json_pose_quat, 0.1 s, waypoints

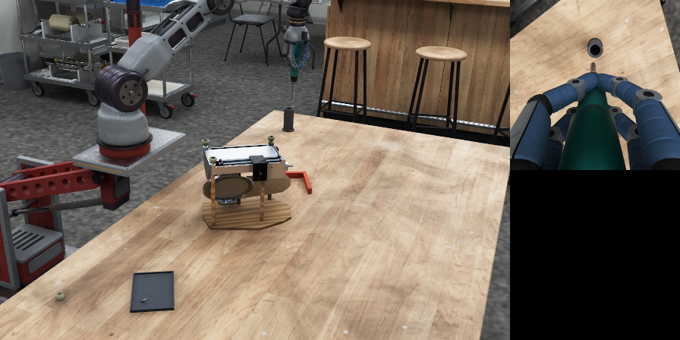R 619 649 268, 0 0 -100, 49 87 0, 0, tips 21 -4 144, 18 7 146, -18 4 144, -18 -7 145. Base. Camera 1390 -1491 825, -36 84 -40, 91 41 2
{"arm": {"position": [0.619, 0.649, 0.268], "rotation": [0.000, 0.253, 0.967, 0.001], "gripper": 0.000, "thumb": [0.021, -0.004, 0.144], "index": [0.018, 0.007, 0.146], "middle": [-0.018, 0.004, 0.144], "ring": [-0.018, -0.007, 0.145]}, "base": [0.000, 0.000, 0.000]}

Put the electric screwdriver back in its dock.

{"arm": {"position": [0.610, 0.657, 0.263], "rotation": [-0.001, 0.250, 0.968, 0.003], "thumb": [0.018, 0.013, 0.132], "index": [0.018, -0.025, 0.123], "middle": [-0.018, -0.025, 0.124], "ring": [-0.018, 0.025, 0.123]}}
